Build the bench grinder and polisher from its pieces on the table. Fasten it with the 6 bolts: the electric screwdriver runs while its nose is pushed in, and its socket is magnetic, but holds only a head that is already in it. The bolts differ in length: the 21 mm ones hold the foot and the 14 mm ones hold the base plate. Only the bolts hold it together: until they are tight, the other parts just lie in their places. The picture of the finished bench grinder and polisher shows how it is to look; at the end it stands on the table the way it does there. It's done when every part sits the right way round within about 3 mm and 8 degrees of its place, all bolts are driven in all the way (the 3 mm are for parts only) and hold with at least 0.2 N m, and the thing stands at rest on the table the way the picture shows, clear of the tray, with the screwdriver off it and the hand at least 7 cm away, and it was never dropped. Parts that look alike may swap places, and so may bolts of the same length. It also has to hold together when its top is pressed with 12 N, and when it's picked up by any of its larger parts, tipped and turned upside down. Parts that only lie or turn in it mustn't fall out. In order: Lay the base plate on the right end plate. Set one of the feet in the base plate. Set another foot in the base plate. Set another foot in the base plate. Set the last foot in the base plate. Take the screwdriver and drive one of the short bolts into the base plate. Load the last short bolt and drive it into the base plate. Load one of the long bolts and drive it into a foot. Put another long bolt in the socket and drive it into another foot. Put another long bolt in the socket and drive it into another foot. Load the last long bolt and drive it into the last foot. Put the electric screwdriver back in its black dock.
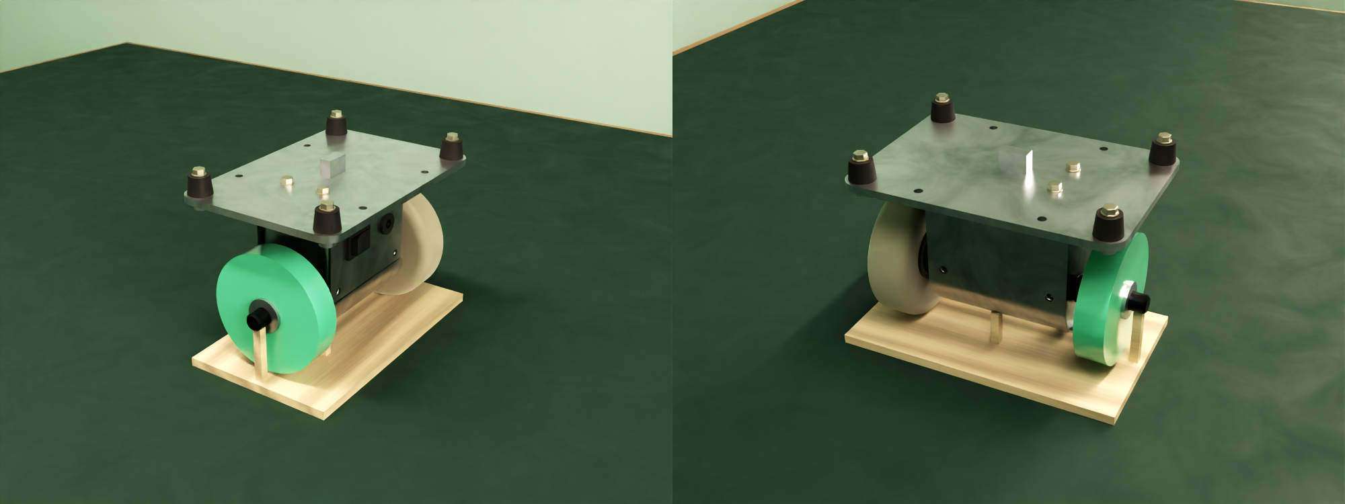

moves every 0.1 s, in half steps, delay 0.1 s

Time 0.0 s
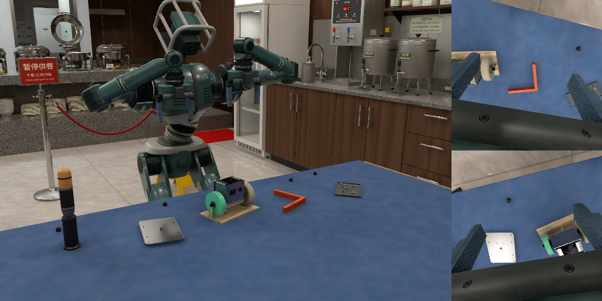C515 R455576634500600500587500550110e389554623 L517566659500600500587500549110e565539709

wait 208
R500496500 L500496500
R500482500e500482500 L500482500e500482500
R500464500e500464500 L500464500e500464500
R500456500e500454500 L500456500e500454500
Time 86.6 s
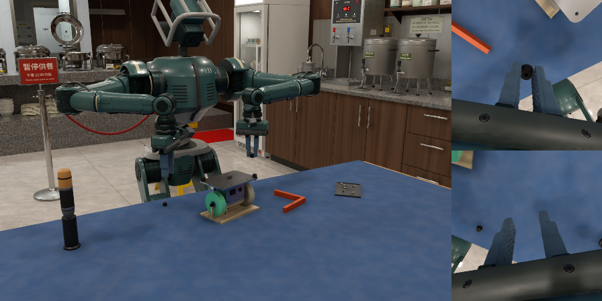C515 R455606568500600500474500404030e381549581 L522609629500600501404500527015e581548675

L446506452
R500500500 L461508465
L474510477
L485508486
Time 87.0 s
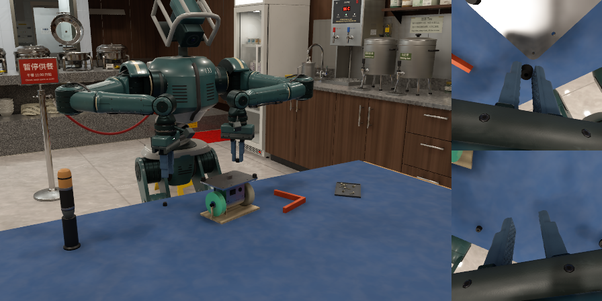C515 R455606568500600500474500404030e381549581 L510610619500600501404500527015e571550661

L495504494
hold
hold
hold
hold
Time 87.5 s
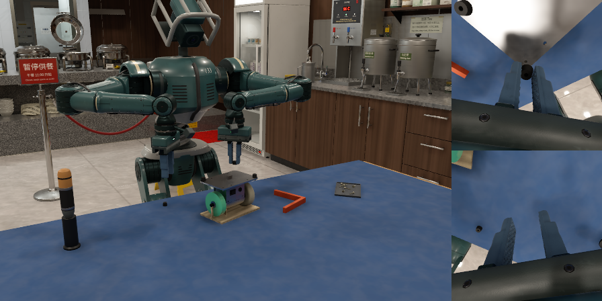C515 R455606568500600500474500404030e381549581 L508611617500600500404500527015e570551659

hold
L501506499
L501514499
L501522499
L501526499
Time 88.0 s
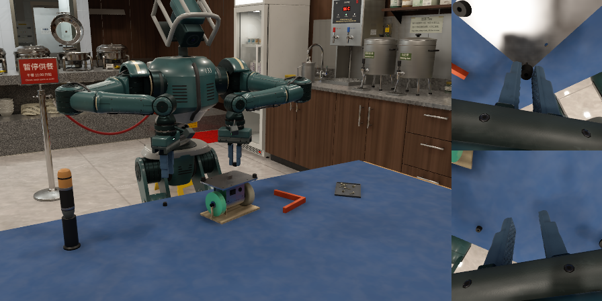C515 R455606568500600500474500404030e381549581 L508613617500600501404500527015e570552659

L501522499
L500514500
L500508500
hold
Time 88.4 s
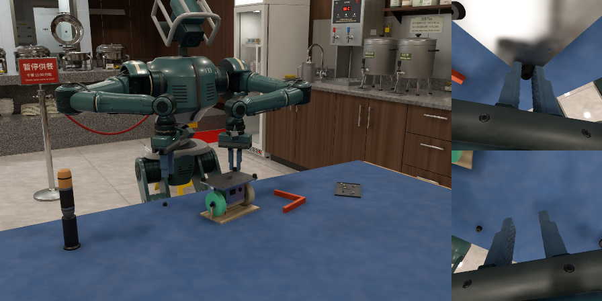C515 R455606568500600500474500404030e381549581 L508617617500600500404499527015e570554659

hold
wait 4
L499500501
L500500503
L500500503
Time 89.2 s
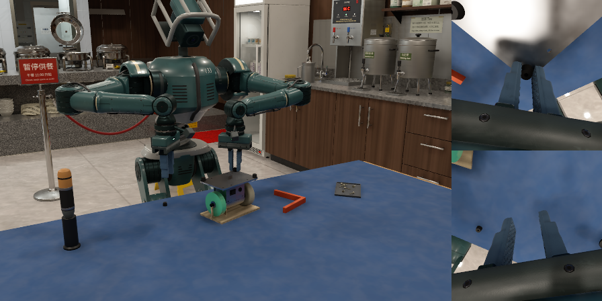C515 R455606568500600500474500404030e381549581 L508618617500600500404500527015e570554659

hold
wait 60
L500500500500500500511
hold
hold
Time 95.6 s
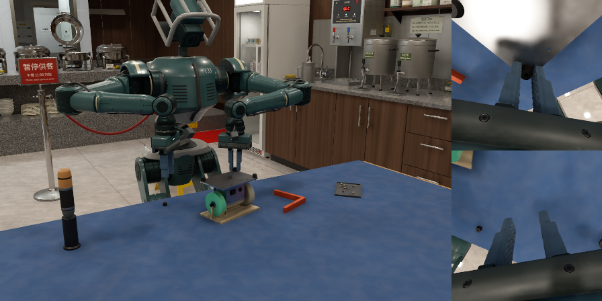C515 R455606568500600500474500404030e381549581 L508618617500600500404500527017e570554659

hold
hold
R498498507 L500494500
R496496517500500500505 L500488500
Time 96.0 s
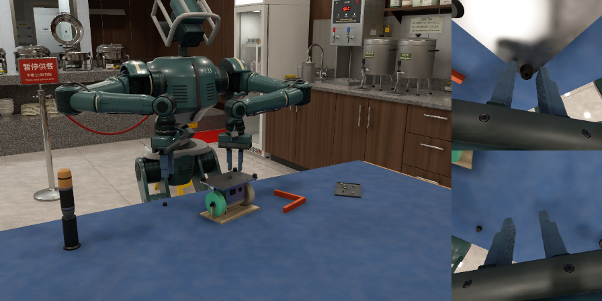C515 R455606568500600500474500404030e381549581 L508618617500600500404500527026e570554659

R494502532 L500480500
R492510545500500500497 L499472501
R487522560 L499464501
R483530574 L499460501
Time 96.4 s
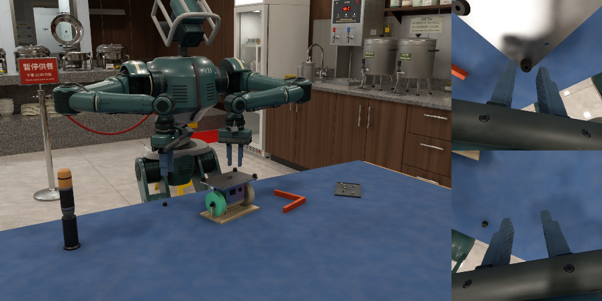C515 R453607576500600500474500404032e379549582 L508612617500600500404500527026e570552659

R483542580 L500464500
R483552580 L501472499
R484560576 L501482499
R487566573 L500492500
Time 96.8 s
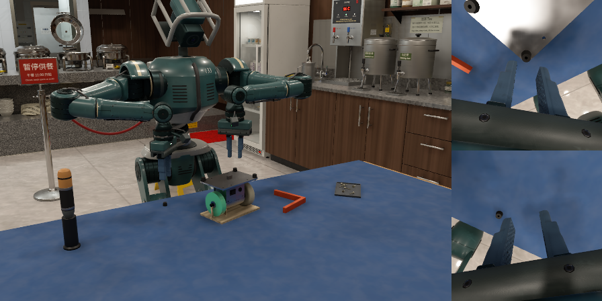C515 R449618594500600500474500404032e375553584 L508605617500600500404500527026e570548659

R488570567e506530500
R487570560
R490560546
R492548534
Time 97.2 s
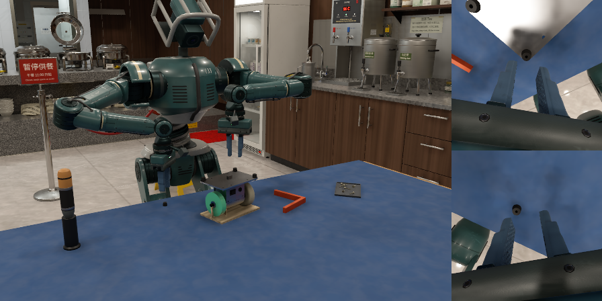C515 R446633608500600500474500404032e377560585 L508605617500600500404500527026e570548659

R495536521
R497524511
hold
R500502500
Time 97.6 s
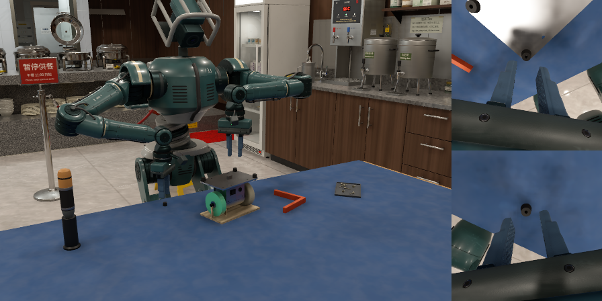C515 R445640612500600500474500404032e378565585 L508605617500600500404500527026e570548659

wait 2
R500500500
R500502500500500500497
R500506500
R500514500500500500497
R500524500
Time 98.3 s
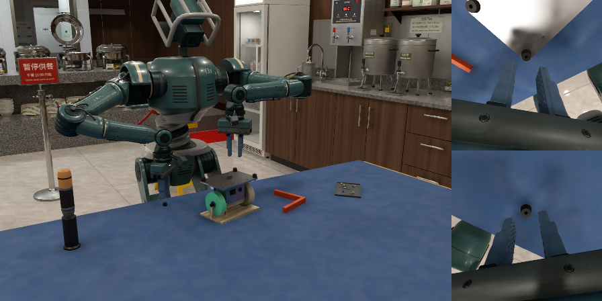C515 R445640612500600500474500404029e378566585 L508605617500600500404500527026e570548659

R501530499
R500528500
R499522501
R500512500
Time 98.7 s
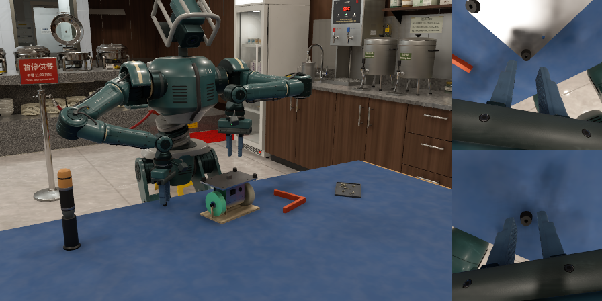C515 R445646612500600500474500404026e379569586 L508605617500600500404500527026e570548659

R501506501500500500503
hold
R500500500500500500497
hold
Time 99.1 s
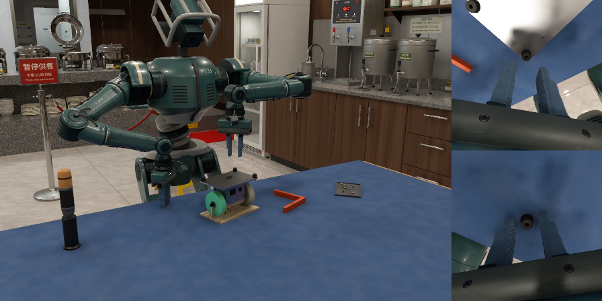C515 R445648612500600500474500404029e379570586 L508605617500600500404500527026e570548659

R500500500500500500497
hold
R500500500500500500497
hold
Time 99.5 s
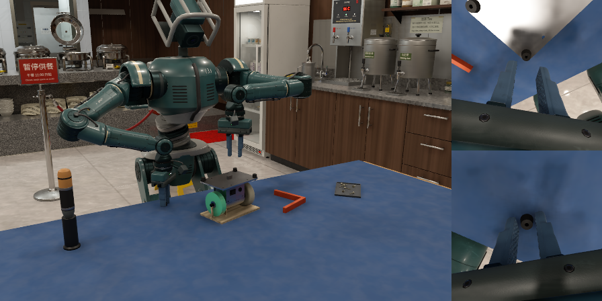C515 R445648612500600500474500404022e379570586 L508605617500600500404500527026e570548659

R500500500500500500497
hold
R500500500500500500497
hold
R500500500500500500497
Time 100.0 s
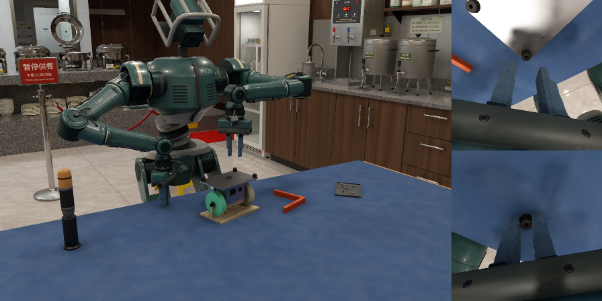C515 R445648612500600500474500404015e379570586 L508605617500600500404500527026e570548659

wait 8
R500494500 L506494500
R500484500 L513486502500500500504
R501470499 L527478503
R506458497e500476494 L542476505
R513442491 L559472509
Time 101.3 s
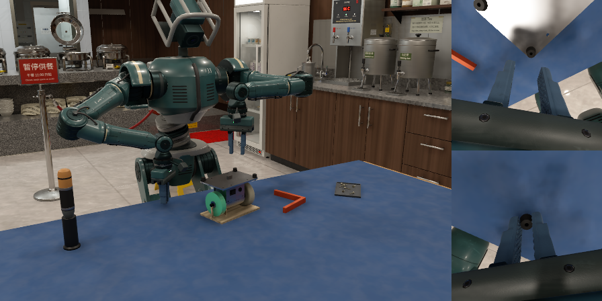C515 R445644612500600500474500404015e378568586 L511602617500600500404500527030e572547661

R521430484 L574472511
R527428476 L586480509
R534428469 L590490508
R543432464 L589500509
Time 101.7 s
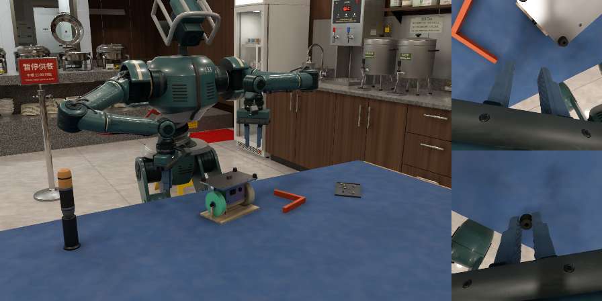C515 R450630608500600500474500404015e380561583 L527596619499600500404499527030e580544673

R553438460 L586508509
R562448455e554472476 L575512508
R568456453 L558514507
R572464452 L539512505
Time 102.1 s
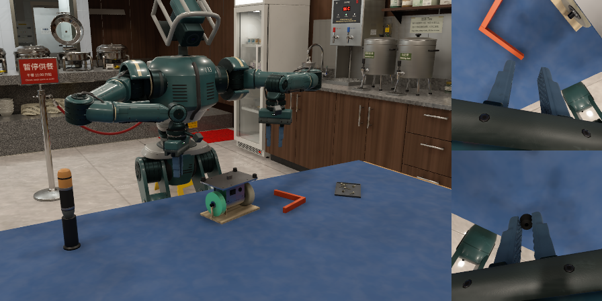C515 R461616600500600500474500404015e389555579 L545597622499600500404499527030e585545685

R574470450 L524510503
R575478446
R577486445
R574494447 L500500500
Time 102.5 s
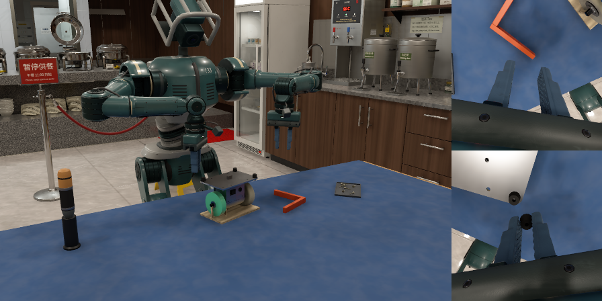C515 R478610589499600500474500404015e404553576 L551600623499600500404499527030e586546689

R568500450 L500500500
R558506456
R546510464
R531512475
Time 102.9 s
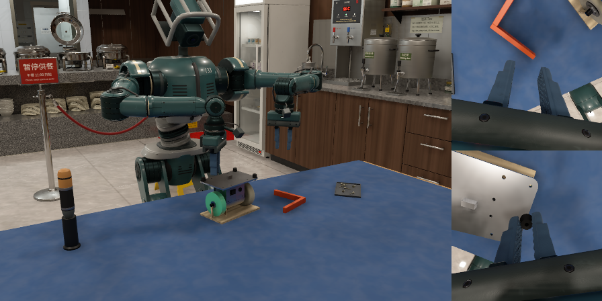C515 R493609578499600500474500404015e418553575 L551600623500600500404500527030e586546689

R519510483
hold
hold
R500500500
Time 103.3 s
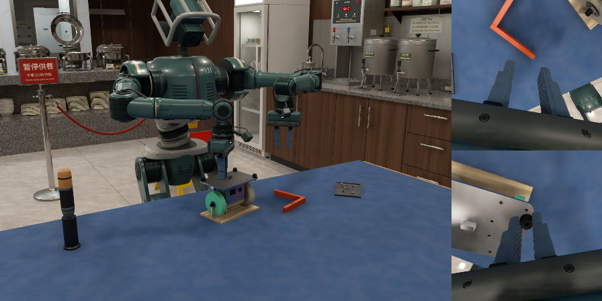C515 R498611574499600500474500404015e423553576 L551600622500600500404500527030e586546689

hold
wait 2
R500504500
R501510499
R501518499
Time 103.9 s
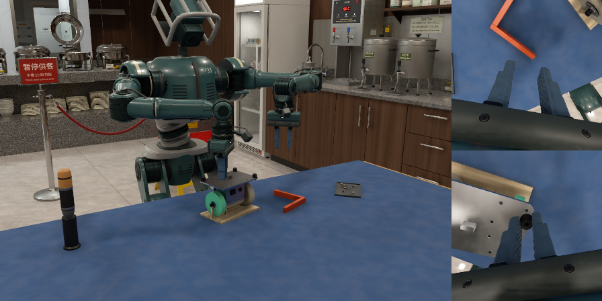C515 R498611574500600500474500404015e423554576 L551600623500600500404499527030e586546689

R500526500
R500526500
R501518499
R500510500
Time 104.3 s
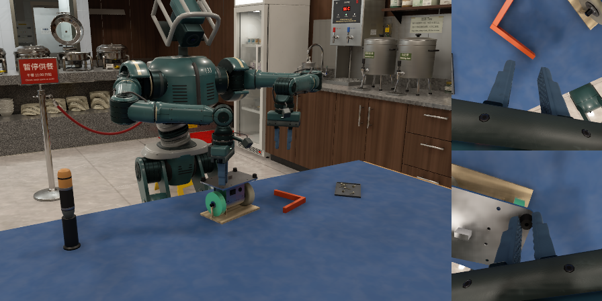C515 R498616574499600500474500404015e423556576 L551600622500600500404499527030e586546689

R499506501
hold
R499502499
hold
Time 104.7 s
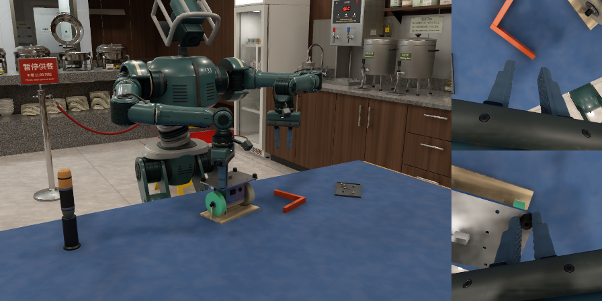C515 R498618574500600500474500404015e423557577 L551600622500600500404499527030e586546689

R500500500
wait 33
R500500500500500500511
hold
hold
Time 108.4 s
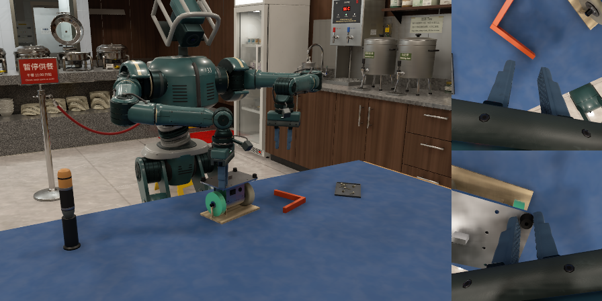C515 R498618574500600500474500404023e423557577 L551600622500600500404499527030e586546689

hold
R500496500 L504500502
R500492500 L511498503
R493482498 L525500507500502500497
R486472496500504500500 L540504512500506500500
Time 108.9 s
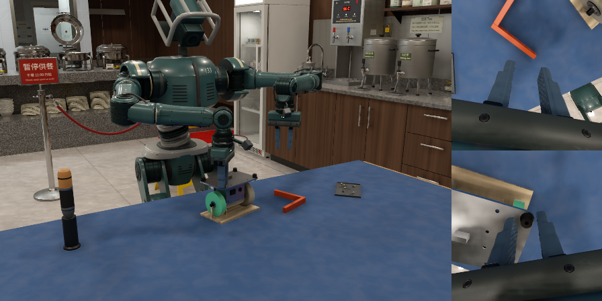C515 R498617574500600500474500404026e423556576 L552599623500600500404499527030e586546690

R476462492500506500504 L556510520500508500500
R461456487500508500500 L568516525500510500500
R447454480500512500517 L578526527500512500500
R435454475500516500500 L582534529500512500500e506504548
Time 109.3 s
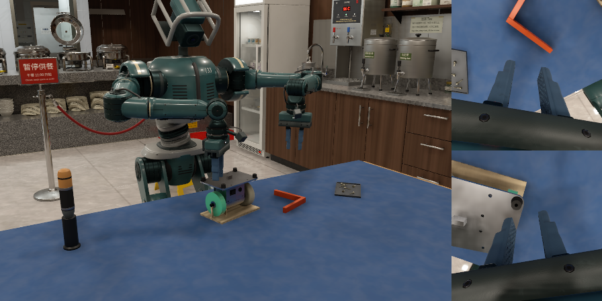C515 R492609572500600500470500405030e417553575 L564601627499600500406499533030e588547698

R431458473500516500519 L582540529501512499497
R432466475501514501500 L579544526499512499500
R430474476501514501500 L579552523499512499497
R430476476500514500500 L582554523500512500500
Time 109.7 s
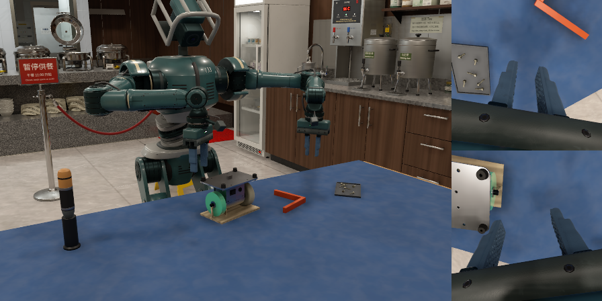C515 R478600567500600500459500409057e403548575 L581610633499600500409499542024e589549708

R426476475500514500500 L578556524500512500497
R422476473501516501500 L575560524499512499500
R418474471501518501500e434484522 L571562522499512499500
R413472468500518500500 L567562521501512499500
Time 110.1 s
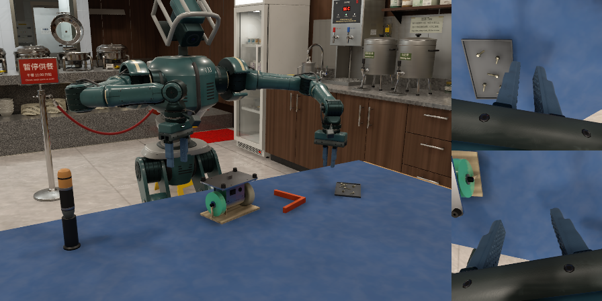C515 R461595561500600500449500414057e389546578 L599623638499600500413499550018e588553712

R409474464500518500500 L557558516501510499500
R406480461500518500500 L545554511499508499500
R404480462501518501500 L532542509499506499503
R407480468501518501500 L518530505500504500500
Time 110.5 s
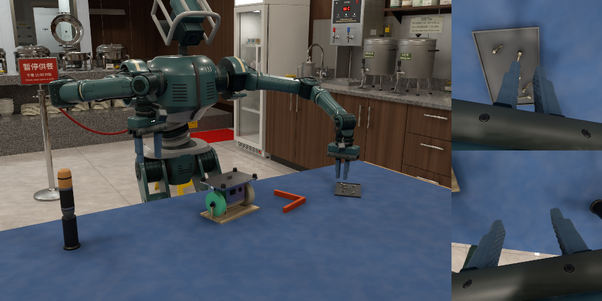C515 R442589553500600500437500422057e374544585 L611636642499600500417499556018e588557710

R408480469500518500500 L510516502500502500497
R407482468499518501500 L504506502
R406486466499520501500
R407490468500520500500 L500500500
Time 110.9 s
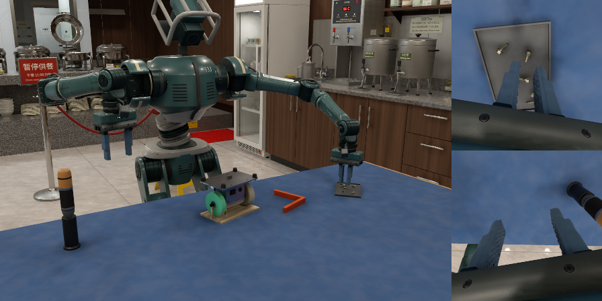C515 R421585545500600500427500432057e364544592 L614640643499600500418499558018e588558708

R408494469500518500500
R411498470500518500500
R421504472500516503500 L500500500500500500503
R436508477500512503500
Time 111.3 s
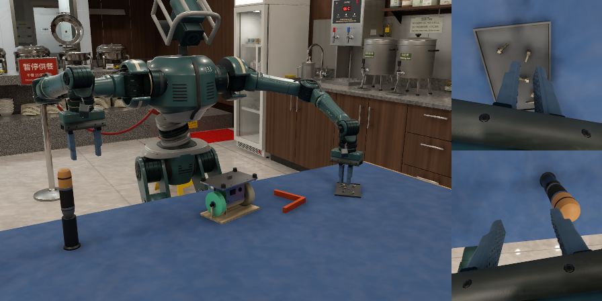C515 R401583538501600500418501443057e357544597 L614640643499600500418499558018e588558708

R453510483500510500500 L500500500500500500497
R469510490500508500500
R482506495
hold
